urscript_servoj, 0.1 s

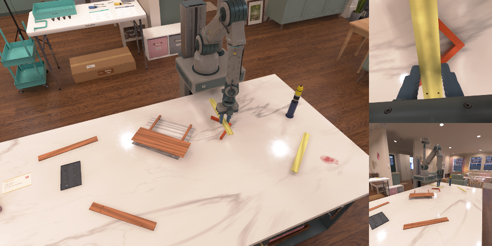R joints 5 40 3 137 -63 6 66, 387 -30 78, 0 -7 -100, 11 99 -7, 31. Torso joints 590. Base. Camera 1233 -590 1047, -66 25 -70, 37 93 -1
servoj([0.0881, 0.6940, 0.0444, 2.3967, -1.0953, 0.1068, 1.1512])
rq_move(182)
set_torso([0.590])
set_base([0.000, 0.000, 0.0000])

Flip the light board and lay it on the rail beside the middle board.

servoj([0.1727, 0.6843, -0.0055, 2.4098, -1.2867, 0.0821, 1.0720])
rq_move(193)
set_base([0.000, 0.000, 0.0002])
